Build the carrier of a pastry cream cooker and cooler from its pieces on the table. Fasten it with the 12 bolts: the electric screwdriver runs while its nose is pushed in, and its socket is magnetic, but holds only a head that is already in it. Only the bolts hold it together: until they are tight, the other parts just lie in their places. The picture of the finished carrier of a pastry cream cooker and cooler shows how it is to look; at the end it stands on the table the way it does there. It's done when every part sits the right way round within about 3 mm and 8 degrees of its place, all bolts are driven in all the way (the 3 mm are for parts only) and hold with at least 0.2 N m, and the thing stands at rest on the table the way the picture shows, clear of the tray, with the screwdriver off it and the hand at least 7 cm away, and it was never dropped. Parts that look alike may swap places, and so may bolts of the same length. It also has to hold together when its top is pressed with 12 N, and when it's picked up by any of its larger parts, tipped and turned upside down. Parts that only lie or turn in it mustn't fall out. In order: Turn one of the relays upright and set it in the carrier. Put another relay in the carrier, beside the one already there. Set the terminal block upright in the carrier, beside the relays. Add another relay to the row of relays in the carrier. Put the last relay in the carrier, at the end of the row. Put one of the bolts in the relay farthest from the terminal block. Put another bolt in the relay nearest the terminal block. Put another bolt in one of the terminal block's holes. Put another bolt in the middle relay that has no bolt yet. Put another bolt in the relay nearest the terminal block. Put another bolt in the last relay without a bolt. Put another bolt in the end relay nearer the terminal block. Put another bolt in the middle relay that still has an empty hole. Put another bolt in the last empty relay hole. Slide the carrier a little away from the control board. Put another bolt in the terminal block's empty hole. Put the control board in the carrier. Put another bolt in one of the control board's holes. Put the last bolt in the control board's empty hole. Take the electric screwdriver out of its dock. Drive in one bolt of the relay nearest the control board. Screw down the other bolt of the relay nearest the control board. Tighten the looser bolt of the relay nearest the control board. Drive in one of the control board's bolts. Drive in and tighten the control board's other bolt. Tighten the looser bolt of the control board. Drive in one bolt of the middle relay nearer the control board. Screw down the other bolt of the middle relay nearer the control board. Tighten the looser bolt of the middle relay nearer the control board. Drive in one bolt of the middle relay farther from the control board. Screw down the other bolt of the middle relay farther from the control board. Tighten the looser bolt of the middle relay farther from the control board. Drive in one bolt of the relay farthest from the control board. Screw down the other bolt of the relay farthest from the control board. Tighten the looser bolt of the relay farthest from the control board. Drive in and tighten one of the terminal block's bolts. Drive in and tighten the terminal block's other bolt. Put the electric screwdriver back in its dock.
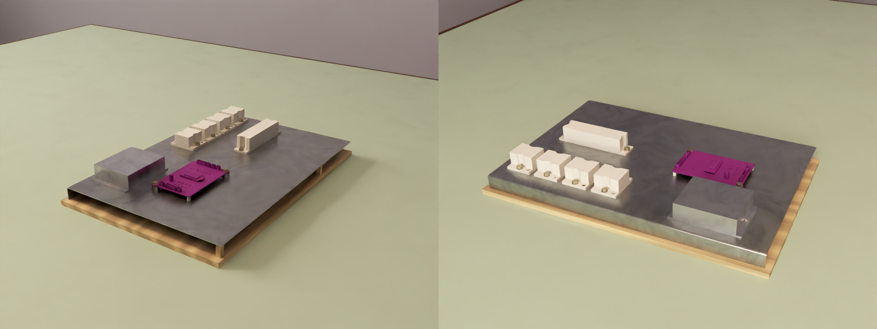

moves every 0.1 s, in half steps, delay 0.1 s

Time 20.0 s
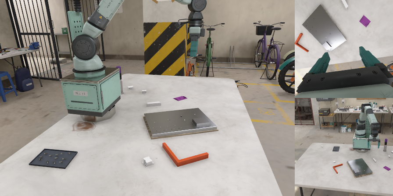C522 R553548510499600499526501597094e477460505

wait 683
R500496500
R500490500
R498484506500502500500
R490486515500506500500
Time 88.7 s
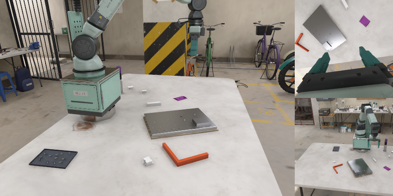C522 R553546510499600499526501596094e476460505

R480496529500510500500
R468508543500516500500
R458518559500522500500
R448522572500526500500
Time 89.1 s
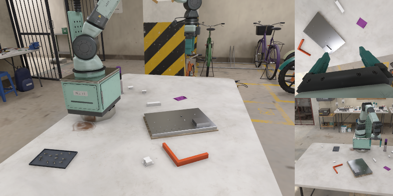C522 R547546517499600499535501593094e473457508

R441524578499530497460
R436528586499532497460
R438532587499530497460
R444534588497528497467
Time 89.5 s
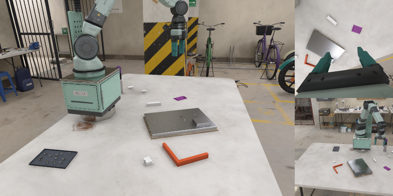C522 R535552535501600498555501583075e466454515

R445536586496526494500
R444538583494526493500
R444540581494526493500
R443544579492524493500
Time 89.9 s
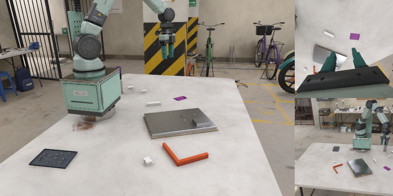C522 R523560553505600494570501571050e461453525

R443546574490522492500
R443550574488522491500
R444552572488520491500
R442552572487520490500
